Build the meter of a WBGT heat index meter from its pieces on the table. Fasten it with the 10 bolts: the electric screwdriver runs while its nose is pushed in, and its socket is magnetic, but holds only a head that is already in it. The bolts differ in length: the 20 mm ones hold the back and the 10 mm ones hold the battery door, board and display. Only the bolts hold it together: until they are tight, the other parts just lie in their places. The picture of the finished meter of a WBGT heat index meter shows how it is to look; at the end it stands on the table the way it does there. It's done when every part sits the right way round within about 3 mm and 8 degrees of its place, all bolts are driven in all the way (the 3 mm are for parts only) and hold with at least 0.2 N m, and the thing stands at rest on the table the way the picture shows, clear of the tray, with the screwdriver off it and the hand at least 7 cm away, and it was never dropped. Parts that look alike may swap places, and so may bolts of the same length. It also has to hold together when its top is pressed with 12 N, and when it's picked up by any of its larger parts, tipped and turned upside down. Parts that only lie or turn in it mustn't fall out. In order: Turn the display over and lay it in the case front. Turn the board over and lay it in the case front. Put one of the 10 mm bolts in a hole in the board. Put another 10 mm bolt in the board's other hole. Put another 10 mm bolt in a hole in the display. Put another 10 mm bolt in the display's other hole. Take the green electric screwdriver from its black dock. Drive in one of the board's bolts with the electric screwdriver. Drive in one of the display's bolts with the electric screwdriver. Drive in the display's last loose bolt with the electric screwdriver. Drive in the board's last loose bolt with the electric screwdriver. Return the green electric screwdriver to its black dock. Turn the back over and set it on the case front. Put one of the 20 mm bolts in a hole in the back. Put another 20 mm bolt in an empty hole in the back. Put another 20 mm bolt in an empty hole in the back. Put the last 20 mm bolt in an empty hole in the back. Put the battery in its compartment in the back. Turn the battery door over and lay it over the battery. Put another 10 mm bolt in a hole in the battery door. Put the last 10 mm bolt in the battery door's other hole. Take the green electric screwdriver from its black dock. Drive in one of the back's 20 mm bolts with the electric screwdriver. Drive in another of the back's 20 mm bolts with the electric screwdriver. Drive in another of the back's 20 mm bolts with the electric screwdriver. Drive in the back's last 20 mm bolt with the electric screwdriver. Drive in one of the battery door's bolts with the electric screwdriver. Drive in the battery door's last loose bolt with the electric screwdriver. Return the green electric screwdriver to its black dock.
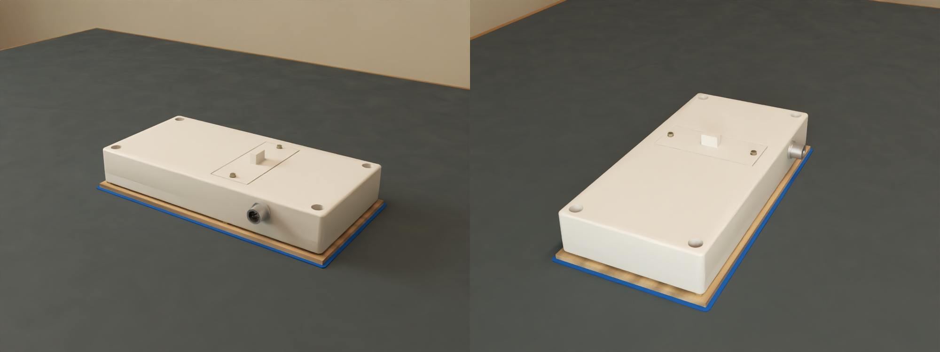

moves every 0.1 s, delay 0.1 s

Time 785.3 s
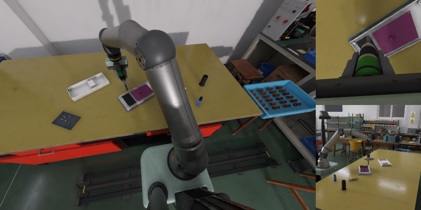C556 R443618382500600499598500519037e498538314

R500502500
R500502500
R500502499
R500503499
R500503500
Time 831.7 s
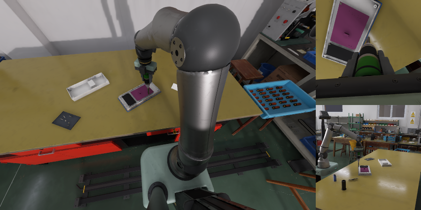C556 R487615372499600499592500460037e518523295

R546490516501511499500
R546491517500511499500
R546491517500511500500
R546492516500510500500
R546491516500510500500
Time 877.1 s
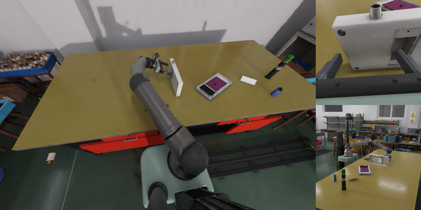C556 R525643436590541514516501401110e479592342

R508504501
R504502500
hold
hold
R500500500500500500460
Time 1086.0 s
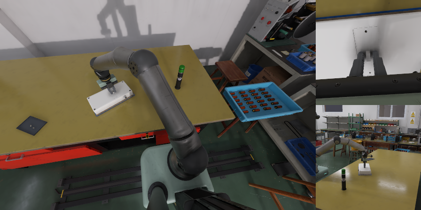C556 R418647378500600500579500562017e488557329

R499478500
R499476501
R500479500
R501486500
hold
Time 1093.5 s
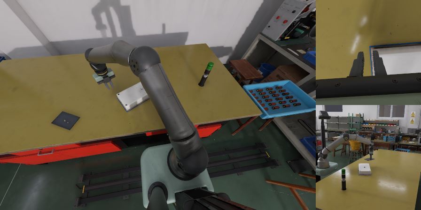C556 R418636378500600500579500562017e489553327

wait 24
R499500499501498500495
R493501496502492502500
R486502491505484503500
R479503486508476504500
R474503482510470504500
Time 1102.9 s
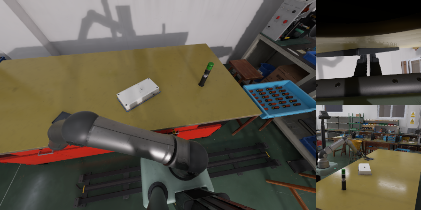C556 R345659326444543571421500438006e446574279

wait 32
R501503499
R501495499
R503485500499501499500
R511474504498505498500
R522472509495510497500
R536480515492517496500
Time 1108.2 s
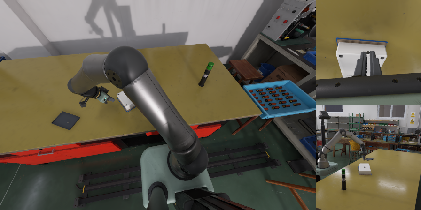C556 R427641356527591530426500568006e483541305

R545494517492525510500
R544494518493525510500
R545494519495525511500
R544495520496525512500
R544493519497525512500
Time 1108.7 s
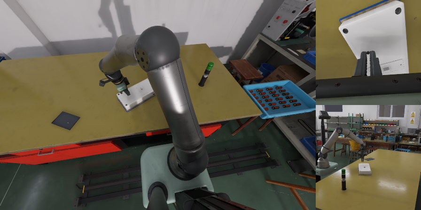C556 R455637367514599505471499596006e505532309

R543493519498525512500
R539500517499523511500
R533509514500519509500
R520517508500511505500
R508522503
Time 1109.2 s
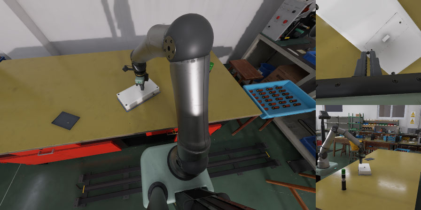C556 R475637375496600501510500600006e516529309

R501521501
R500515500
R500507500
R500503500
hold
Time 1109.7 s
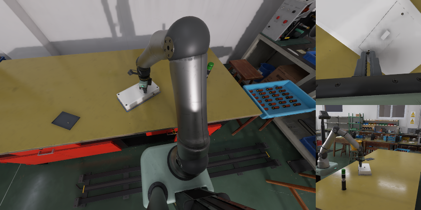C556 R477645376495600501513500599006e516532313

hold
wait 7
R500501500
R500503500
R500504500
R500503500
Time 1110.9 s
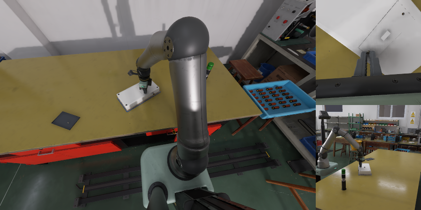C556 R477646376495600501513500599006e515532314

R500503500
R500504500
R500504501
R500503500
R500504500
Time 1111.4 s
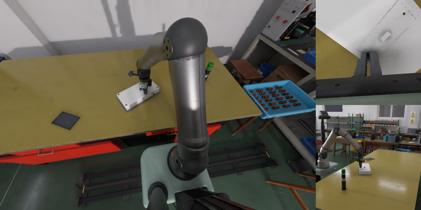C556 R477648377495600501512500599006e515533315

hold
hold
hold
hold
R500503500
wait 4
Re505502504
hold
hold
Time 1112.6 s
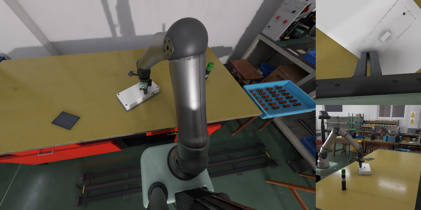C556 R477648377495600501513500599006e516533315

hold
R499502501
hold
R498502501
R498502500
R498502499
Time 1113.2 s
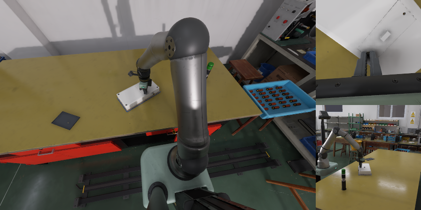C556 R477648377495600500512500599006e516533315

R499502499
R500502499500500501500
hold
R501502499
R501502500
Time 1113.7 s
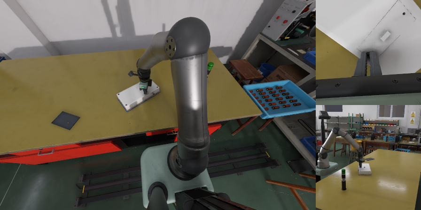C556 R477648377494600501513499599006e517533315

R500502501
hold
R499502501
hold
R499502500
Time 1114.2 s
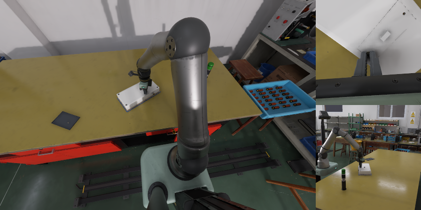C556 R477648377495600501513500599006e517533315

hold
hold
hold
hold
hold
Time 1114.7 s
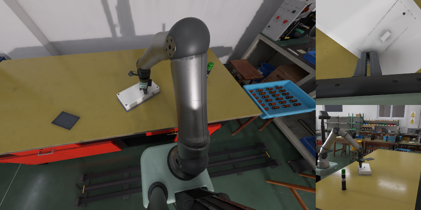C556 R477648377495600501513500599006e517533315

hold
Re505501503
hold
hold
R500502500
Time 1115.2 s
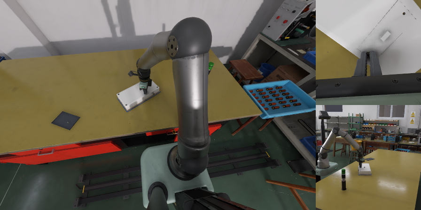C556 R477648377495600501513500599006e518533316

hold
R500501500
hold
R500501500500500500514
R500501500500500500507
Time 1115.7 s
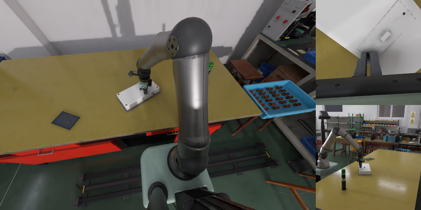C556 R477648377494600501513500599007e518533316

hold
hold
R500499500
R500496500
R500492499
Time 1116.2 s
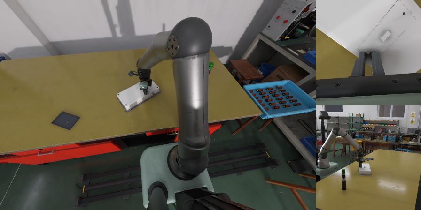C556 R477647376495600501513500599013e518533315

R501487500
R501482500
R500479499
R499482499
R499490500
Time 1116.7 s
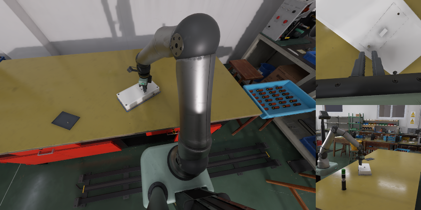C556 R477638376494600501513500599013e520530311

hold
R500500500
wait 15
R499500501499502497503
R498499501498505491500
R496500501497508486496
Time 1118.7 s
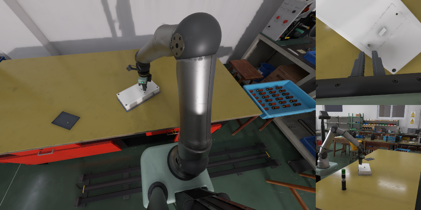C556 R476637376498600500515500599016e517530311

R495501501496511482500
R496507502497510484500
R498516500498505491500
R500519500
R500516500500500499500
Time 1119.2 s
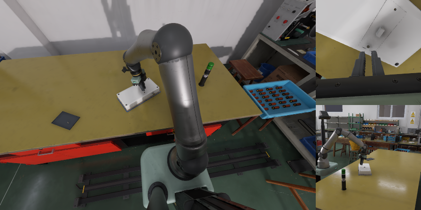C556 R475641377521598493529500596012e508536317

R500510500
R500504500
hold
hold
hold
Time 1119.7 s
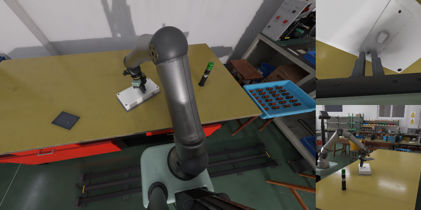C556 R475645377522597493529500596012e506538319

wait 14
R500501500
R500502500
R500504500
R500505500
R500504500
hold
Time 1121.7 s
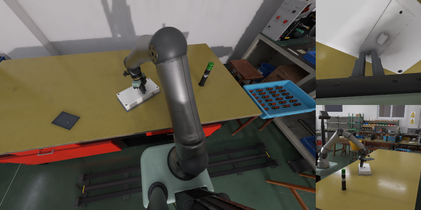C556 R475647377522597493529500596012e506539320

hold
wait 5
R499501501
hold
hold
hold
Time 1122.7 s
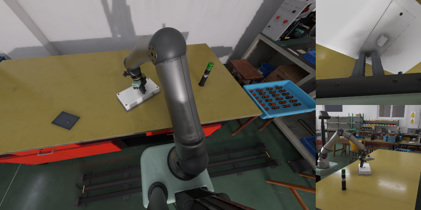C556 R475648377522597493529500596012e506539320

hold
hold
hold
hold
R500500500500500500488
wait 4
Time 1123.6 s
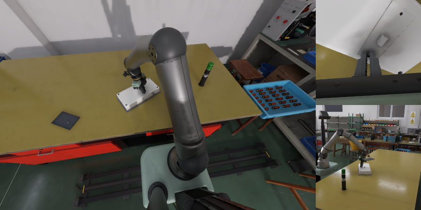C556 R475648377522597493529500596005e506539320

hold
hold
hold
hold
hold
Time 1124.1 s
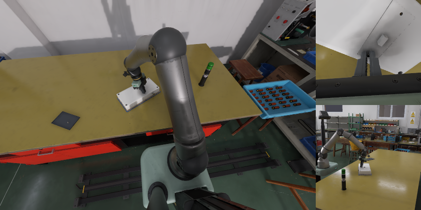C556 R475647377522597493529500596005e506539320

hold
hold
R500500500501500503500
R501500500502500506500
R501500500502500508500
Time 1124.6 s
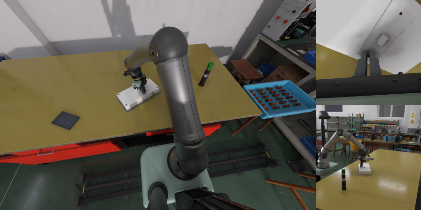C556 R475647377519598494529500596005e507538320

R501500500501500509500
R501500500502500509500
R501500500502500509500
R501500500502500509500
R500500500502500509500
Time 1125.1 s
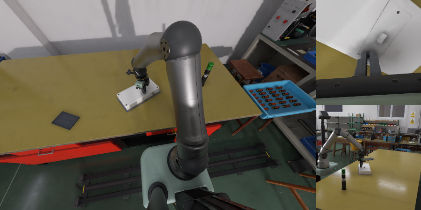C556 R475647377502600498528502596005e514535317

R500500500502500508500
R500499500502500508500
R500499500502500509500
R500499500502500509500
R500499500502500509500
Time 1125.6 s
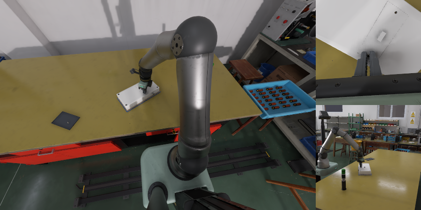C556 R475647377485599502528503596005e520532316

R501500500502500509500
R501500500501500507500
hold
hold
hold
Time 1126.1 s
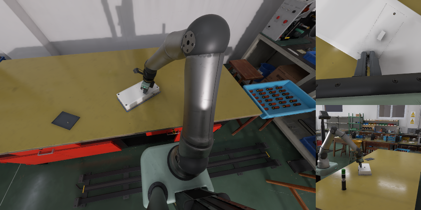C556 R475647377474596504528504596005e527532315

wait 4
R500502500
R500503500
R500505500
hold
hold
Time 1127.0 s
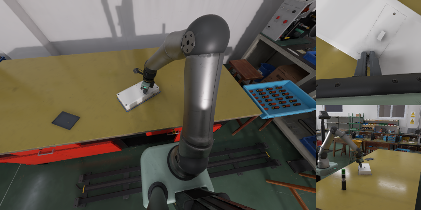C556 R475647377474596504528504596005e527532316

R500504500
hold
R500503500
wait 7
R500503501
hold
hold
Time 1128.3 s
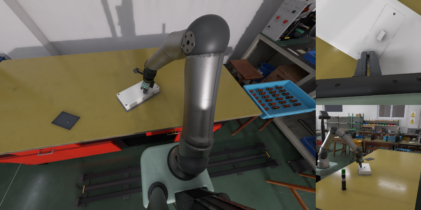C556 R475647377474596504528504596005e527532316

R499503499
hold
R499502498
R500503498
R501503498
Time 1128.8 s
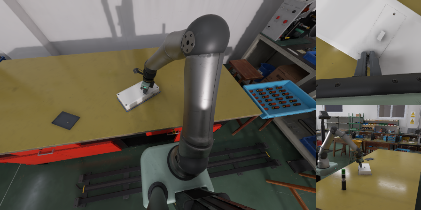C556 R475647377474596504528503596005e527532315

R502503499
R502503500
hold
R500502501
hold
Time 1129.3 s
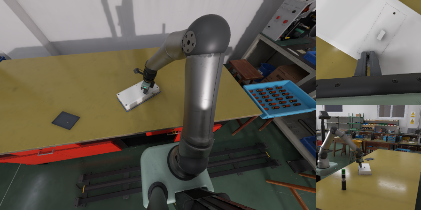C556 R476647377474596504528504596005e527532316

R499502501
R499503500
hold
R499502500
hold
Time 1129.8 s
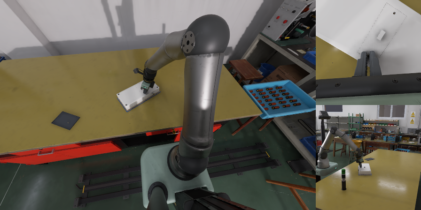C556 R476647377474597504528504596005e527532316

hold
hold
hold
hold
Re506501503
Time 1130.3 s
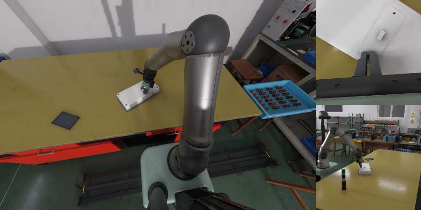C556 R476647377474597504528504596005e527532316

hold
R499502500500500501514
R499502500500500500508
hold
hold
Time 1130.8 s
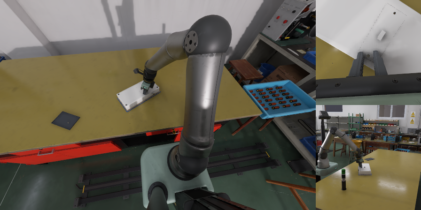C556 R475648377474597504528504596013e528532316

hold
R500497500
R500493500
R500488500
R500484499
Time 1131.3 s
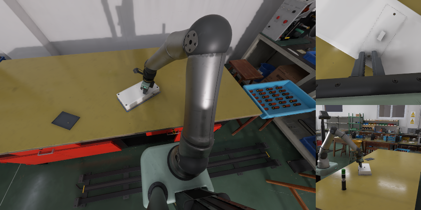C556 R475646377474597504528504596013e528532316

R500481499
R500480500
R500487500
hold
R500500500
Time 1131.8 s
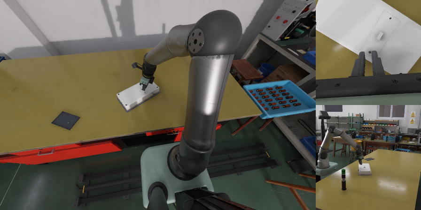C556 R475637377474597504528504596013e529529310

hold
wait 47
R497500499500497499500
R489501494499490496500
R479503489499483492500
R468503483499476489500
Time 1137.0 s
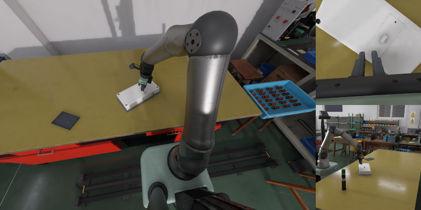C556 R472637375478598501518503598013e527529311

R462503480500471487500
R460504479502468485500
R459504480504468485500
R459503481506468486500
R460503482507468487500
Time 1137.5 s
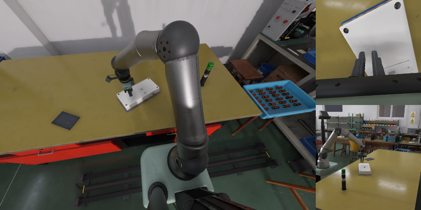C556 R451639364505600499463503593013e512534316

R460504483508468488500
R458505483510468489500
R456504482512468491500
R455502482513468492500
R455502483513468494500
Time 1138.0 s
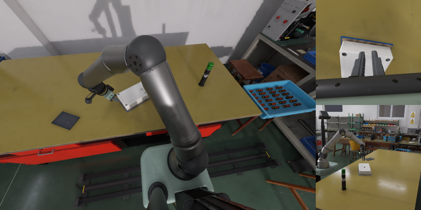C556 R427642354519595526416502554013e493540313

R453502483514468495500
R452502484515469497500
R451502484515469499500
R451502483515468501500
R450501482515467503500
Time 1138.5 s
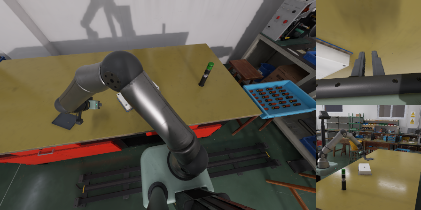C556 R401643344500582557400501497013e478544304

R449501481514468505500
R448501480514468506500
R448501479513468508500
R450501478512468509500e490508498
R451500478511468511500
